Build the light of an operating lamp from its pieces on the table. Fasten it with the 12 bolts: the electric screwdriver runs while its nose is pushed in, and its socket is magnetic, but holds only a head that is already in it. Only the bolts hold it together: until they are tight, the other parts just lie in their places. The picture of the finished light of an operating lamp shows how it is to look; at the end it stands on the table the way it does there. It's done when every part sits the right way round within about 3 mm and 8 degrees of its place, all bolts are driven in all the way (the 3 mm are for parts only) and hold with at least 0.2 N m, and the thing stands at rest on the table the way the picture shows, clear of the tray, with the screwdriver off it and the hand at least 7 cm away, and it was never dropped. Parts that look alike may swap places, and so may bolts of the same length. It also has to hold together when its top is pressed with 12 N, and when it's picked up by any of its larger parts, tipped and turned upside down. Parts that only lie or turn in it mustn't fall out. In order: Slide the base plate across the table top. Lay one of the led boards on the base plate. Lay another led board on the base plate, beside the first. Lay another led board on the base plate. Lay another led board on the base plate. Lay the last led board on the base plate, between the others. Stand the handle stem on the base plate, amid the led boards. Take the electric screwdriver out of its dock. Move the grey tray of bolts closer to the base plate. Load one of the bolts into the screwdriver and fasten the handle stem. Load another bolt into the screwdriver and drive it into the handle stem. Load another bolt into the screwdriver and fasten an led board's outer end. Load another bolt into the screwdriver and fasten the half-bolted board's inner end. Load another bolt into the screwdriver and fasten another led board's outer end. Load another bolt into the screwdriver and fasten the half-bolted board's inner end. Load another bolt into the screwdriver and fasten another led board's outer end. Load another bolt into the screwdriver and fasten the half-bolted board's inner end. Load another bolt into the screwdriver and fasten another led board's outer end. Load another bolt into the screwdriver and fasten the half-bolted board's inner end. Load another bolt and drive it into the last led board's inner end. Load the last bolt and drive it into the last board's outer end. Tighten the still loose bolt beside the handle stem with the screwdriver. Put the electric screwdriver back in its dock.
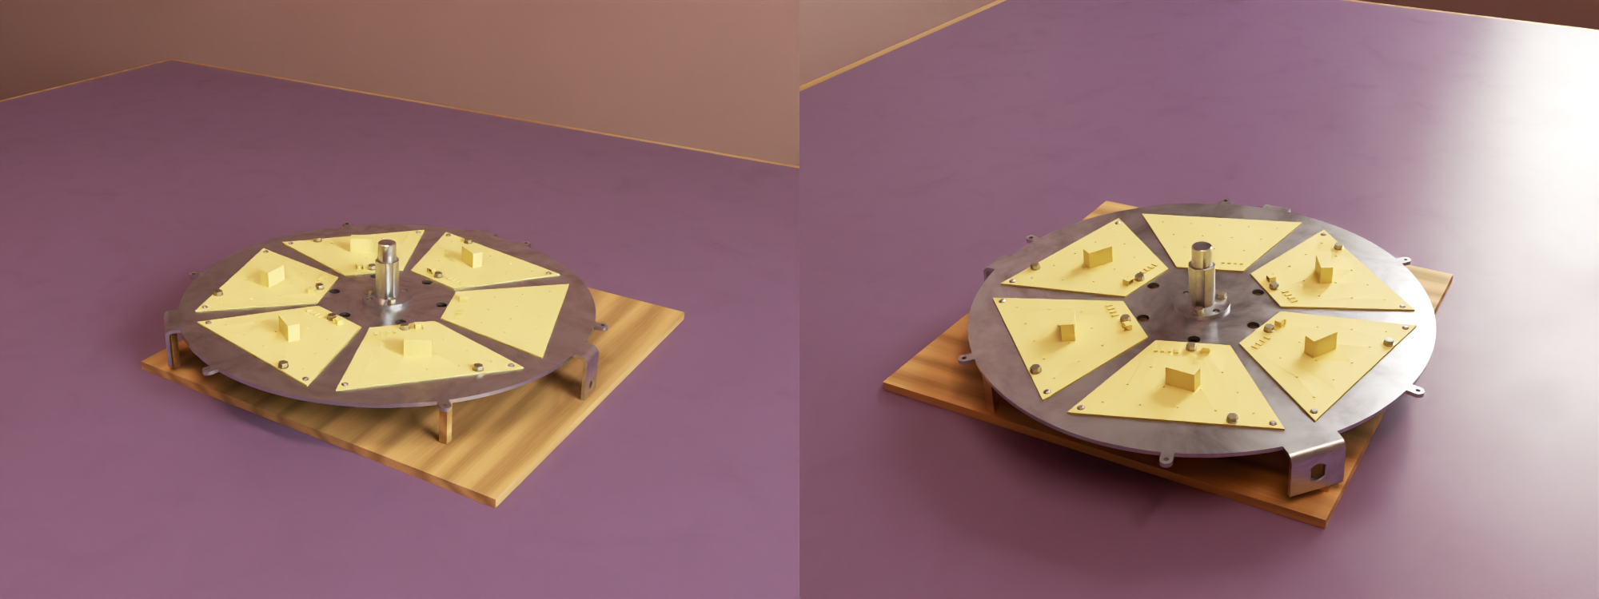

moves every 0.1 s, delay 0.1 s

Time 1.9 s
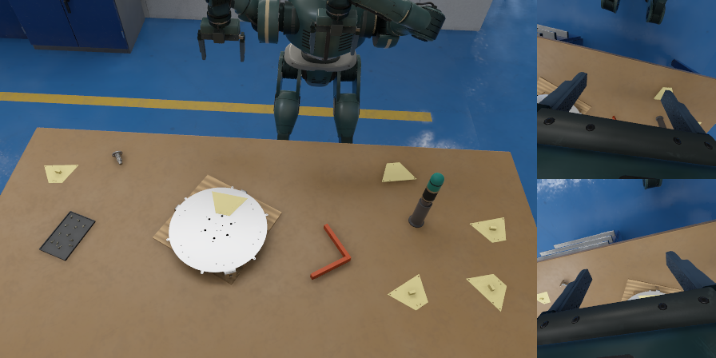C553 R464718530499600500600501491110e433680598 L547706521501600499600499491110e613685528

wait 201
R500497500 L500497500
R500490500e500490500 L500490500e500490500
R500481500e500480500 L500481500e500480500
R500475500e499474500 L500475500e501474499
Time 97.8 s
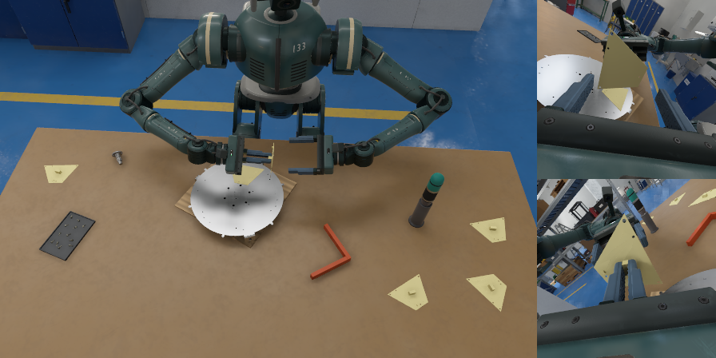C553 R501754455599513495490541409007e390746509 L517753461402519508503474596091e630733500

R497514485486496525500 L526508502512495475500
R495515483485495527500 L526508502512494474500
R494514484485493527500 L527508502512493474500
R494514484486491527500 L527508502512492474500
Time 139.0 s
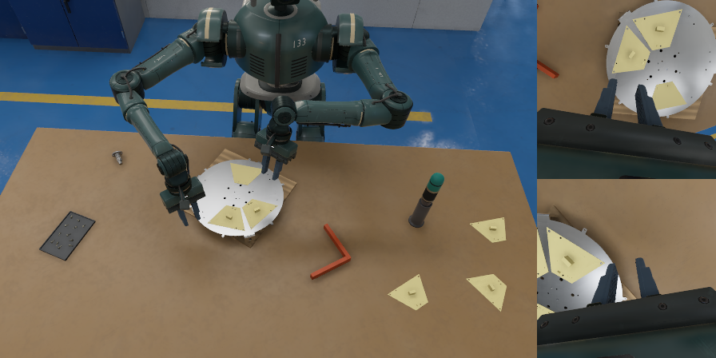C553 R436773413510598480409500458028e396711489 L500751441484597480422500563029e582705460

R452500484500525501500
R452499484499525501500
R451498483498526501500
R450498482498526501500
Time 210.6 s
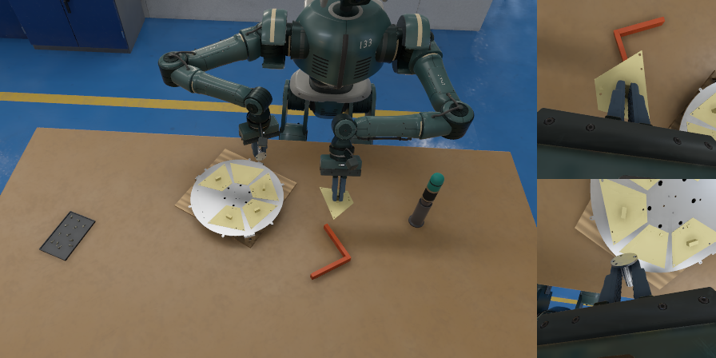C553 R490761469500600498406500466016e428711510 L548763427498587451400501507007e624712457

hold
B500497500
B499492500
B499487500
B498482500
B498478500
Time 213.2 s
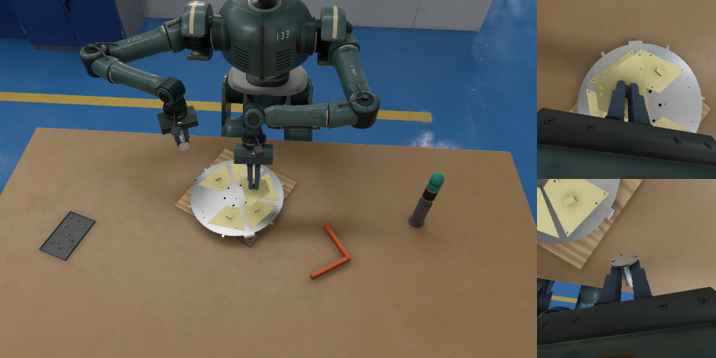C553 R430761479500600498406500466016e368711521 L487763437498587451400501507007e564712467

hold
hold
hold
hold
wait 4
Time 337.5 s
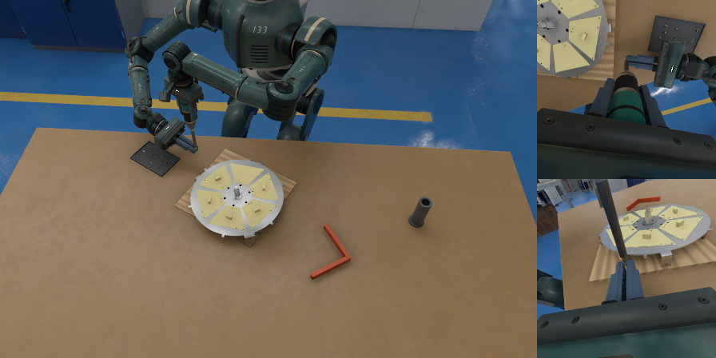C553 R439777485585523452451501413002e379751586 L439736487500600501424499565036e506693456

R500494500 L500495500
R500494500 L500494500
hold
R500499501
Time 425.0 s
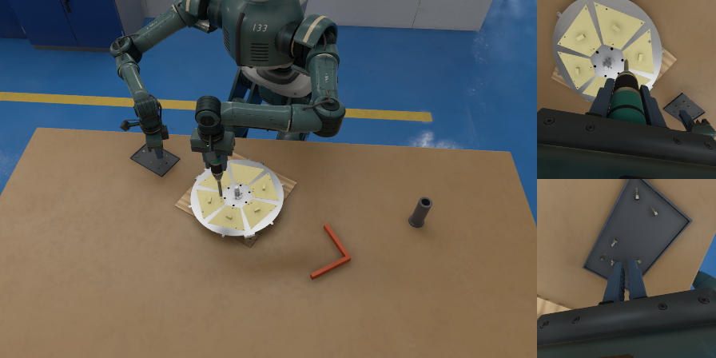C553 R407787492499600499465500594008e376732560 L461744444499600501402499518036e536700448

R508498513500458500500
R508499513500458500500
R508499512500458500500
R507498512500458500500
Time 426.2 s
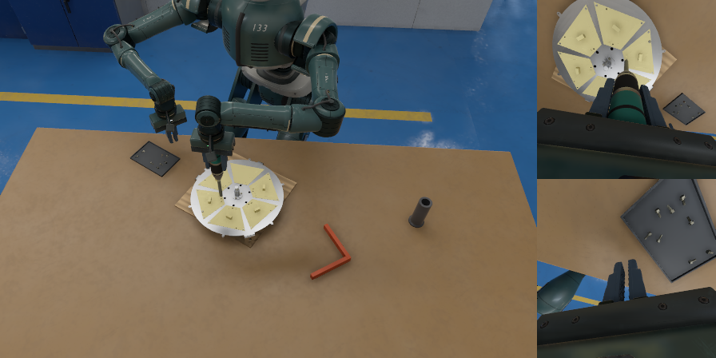C553 R415785506500600498421499439008e371725567 L461744444499600501402499518036e536700448

R496500495500458500500
R494500491500458500500
R492500488500458500500
R492500487500458500500
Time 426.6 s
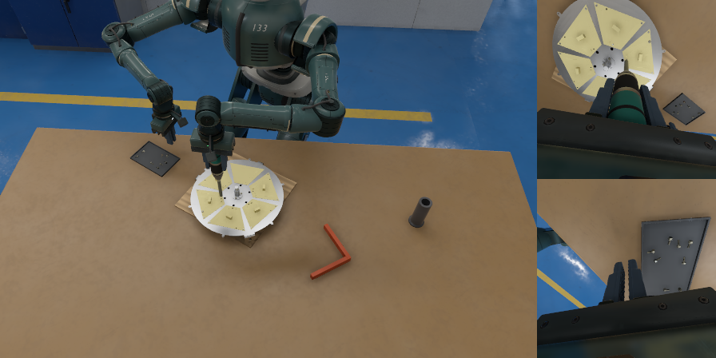C553 R412785502500600499471499404008e371722565 L461744444499600501402499518036e536700448

R492500487500458500500
R491499487500458500500
R491500487500458500500
R491500487500457500500
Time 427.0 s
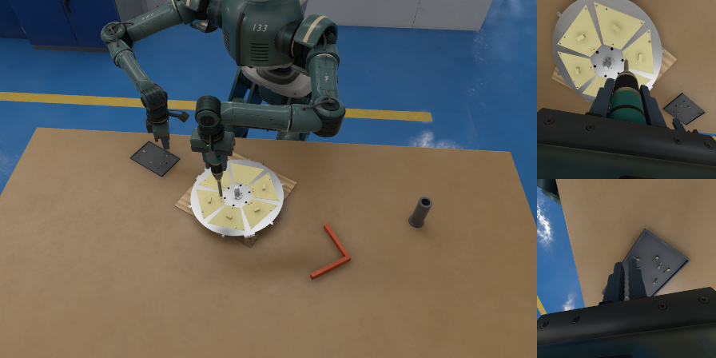C553 R409785496501600500532499405008e372720562 L461744444499600501402499518036e536700448

R491501487500458500500
R491501488500459500500
R492502489500463500500
R493504491500471500500
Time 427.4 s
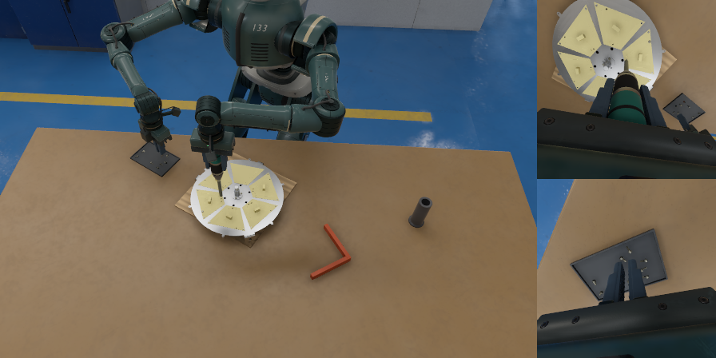C553 R406786491501600500580499440008e373719559 L461744444499600501402499518036e536700448

R495506494500480500500
R497506497499488500500
R499504499
R499502500500499501500
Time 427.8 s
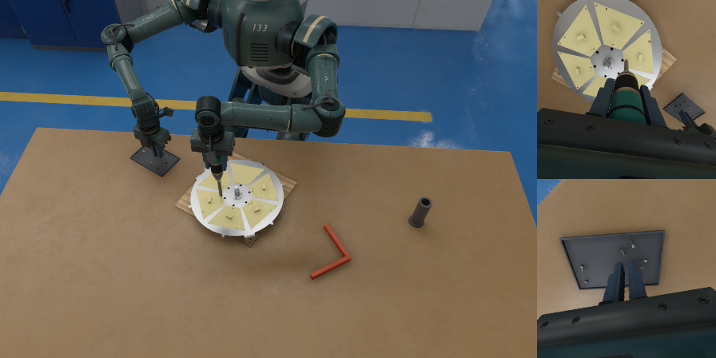C553 R405788489501600500590499457008e373719558 L461744444499600501402499518036e536700448

hold
R500500500500500500500
hold
hold
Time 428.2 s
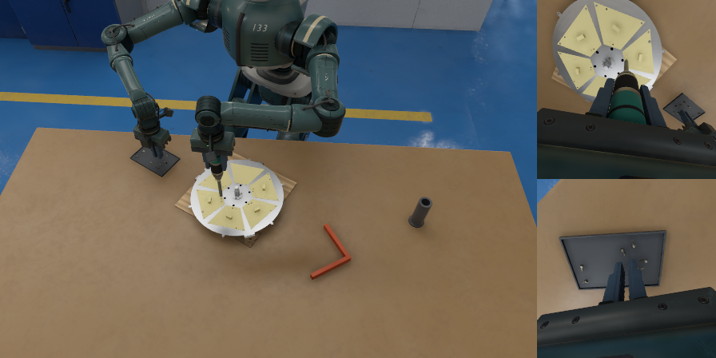C553 R405788489500600500590500457008e373719558 L461744444499600501402499518036e536700448

hold
hold
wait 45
R501501501 L500499500
R501503502500499500500 L500500500
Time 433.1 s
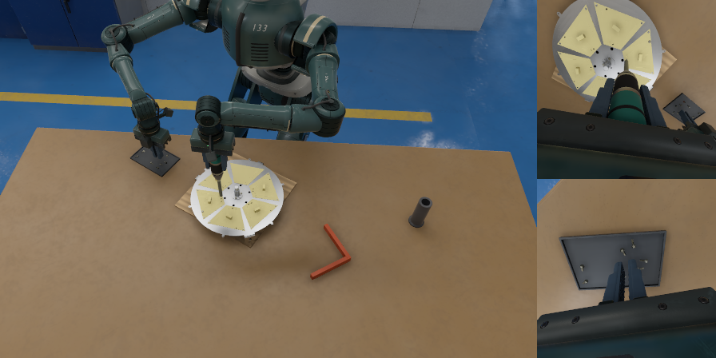C553 R405789489500600500590500457008e373720558 L461744444499600501402499518036e536700448

R501505503 L500501500
R501505503 L500502500
R501505503 L500502500
R501505502 L500502500
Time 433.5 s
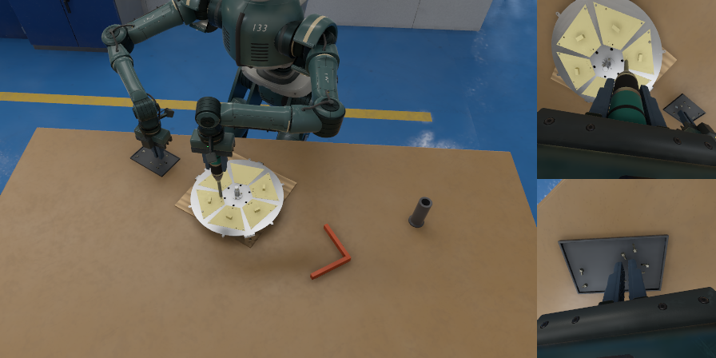C553 R405791490500600500591500458008e373720559 L461746444499600501402499518036e536700448

R500505501 L500501500
R500504501 L500502500
R500503501500499501500 L500502500
R500502500 L500502500
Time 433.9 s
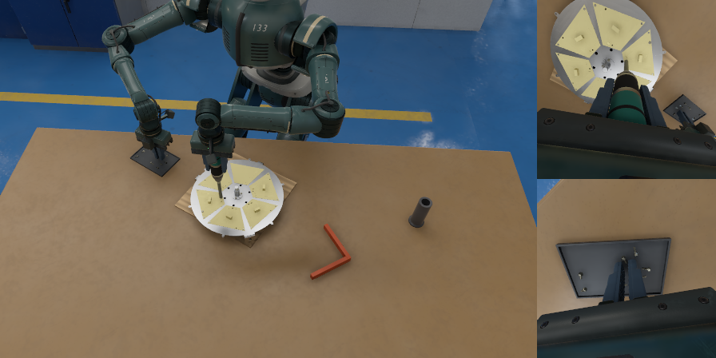C553 R405792491500600500591500459008e373721559 L461747443499600501402499518036e536701448

R500501500500500500500 L500502500
R500500500 L501502500
R500500500 L500499500
hold
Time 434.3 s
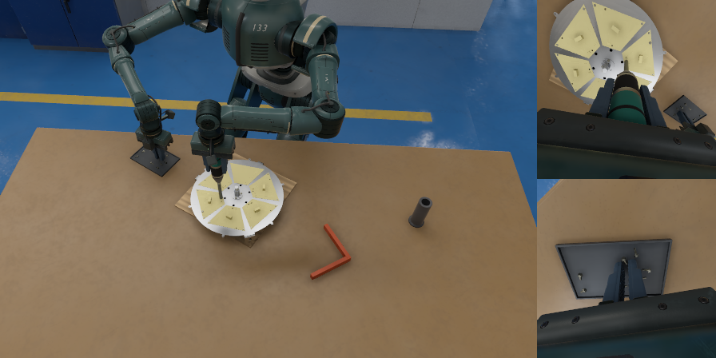C553 R405793491500600500591500459008e374721559 L461747443499600501402499518036e536701448

hold
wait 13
R500501500 L500501501
L501503501
R501502500 L501505500
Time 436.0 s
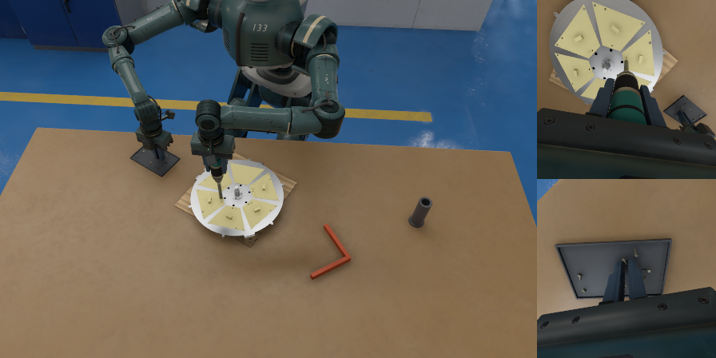C553 R405793490500600500591500459008e374722559 L461747443499600500402499518036e536701448

R501501500500500500492 L501506500
hold
R500501500 L501505501
L500505501
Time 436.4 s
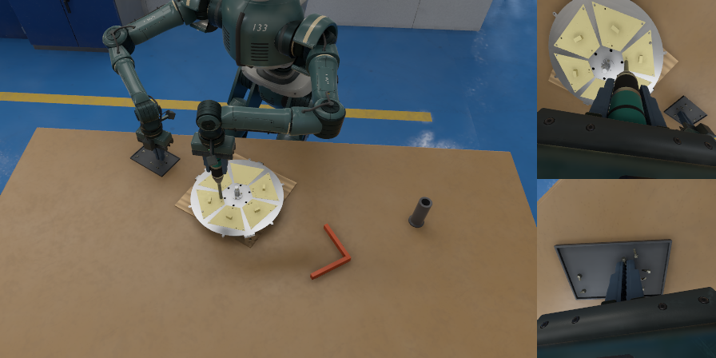C553 R405793491500600500591500459002e374722558 L461748443499600500402499518036e536701448

L500506500
hold
L501506500
L501506500
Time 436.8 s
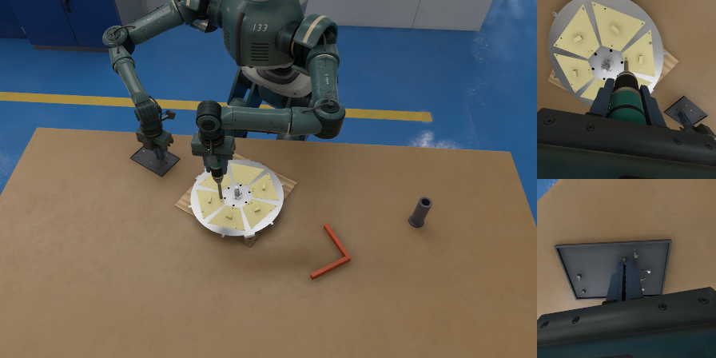C553 R405793491500600500591500459002e374722558 L461749444499600500402499518036e536702448

R500500500
R499497500 L500507500
R500492500
R501485499499502499500
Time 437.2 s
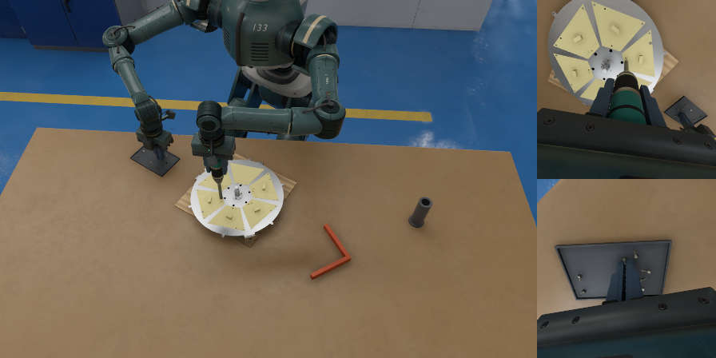C553 R405792491500600500591500459002e373721559 L461749443499600500402499518036e536702448

R504484498498506495500 L501506500
R511488497496514489500
R516492496494521484500
R519494496494524481500
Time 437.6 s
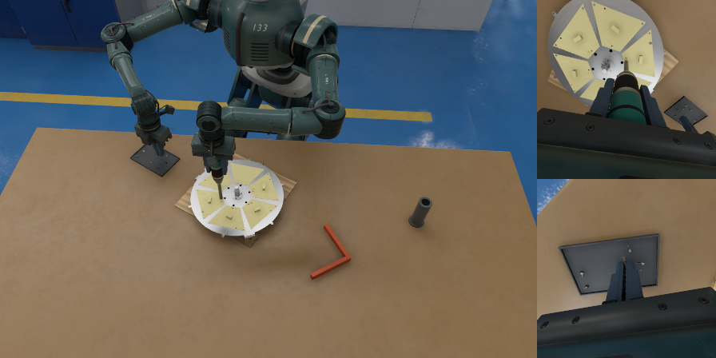C553 R409786490510599495583489446002e372721563 L461749443499600500402499518036e536702448

R519495497496525479500
R520496497497525477500
R519495497499524476500
R519494497500523476500
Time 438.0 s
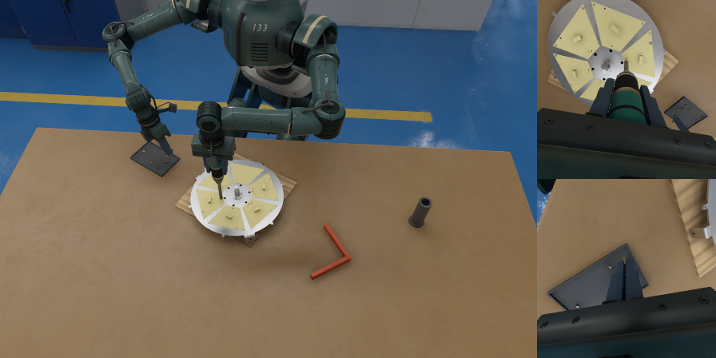C553 R416784488536591480551463422002e370726572 L461749443499600500402499518036e536702448

R519494497502522475500
R519493497504521474500
R518493497505520474500
R518492497506519473500
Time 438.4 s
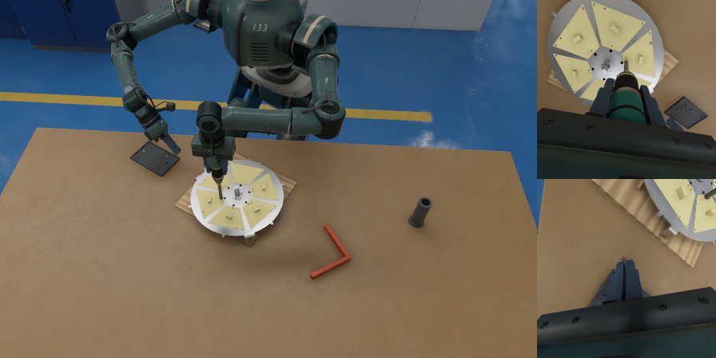C553 R424781487559574468507455411002e371732579 L461749443499600500402499518036e536702448

R518492497507517472500
R518492497508515471500
R518492497509513471500
R517492498510512471500
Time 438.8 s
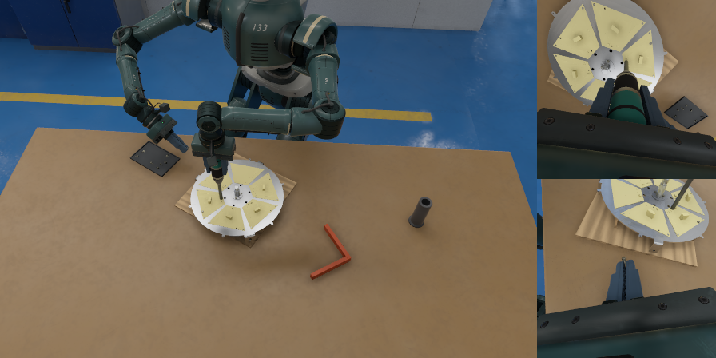C553 R432778486576549458469471409002e374740583 L461749443499600500402499518036e536702448

R515493498510510472500
R512494499509507477500
R509496499506504484500
hold
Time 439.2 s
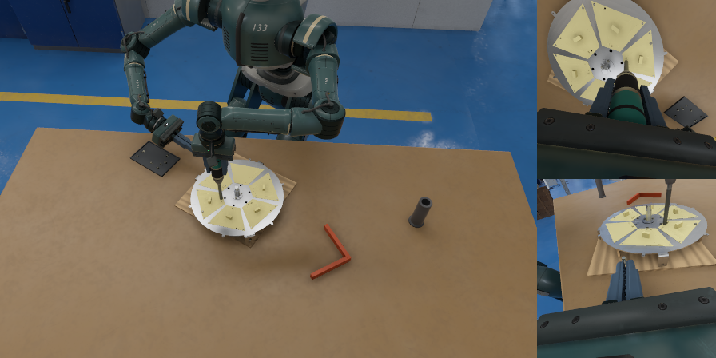C553 R438775486584526453451499413002e378747586 L461749443499600500402499518036e536702448

hold
R500500500500500500500
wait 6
L501503500
L501486501
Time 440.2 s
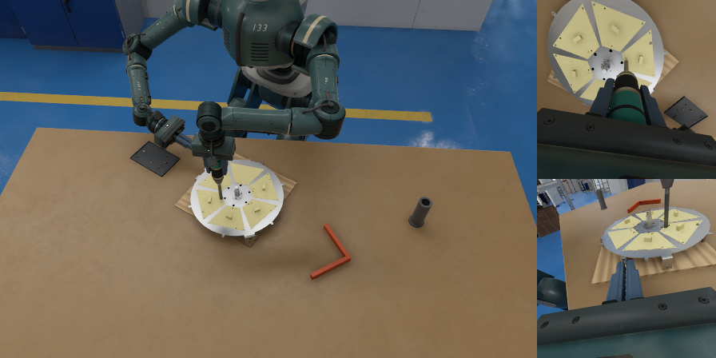C553 R439775486585523452451501413002e378747586 L461749443499600500402499518036e536702448

L501465501
L500464501
L499480501
L497493506
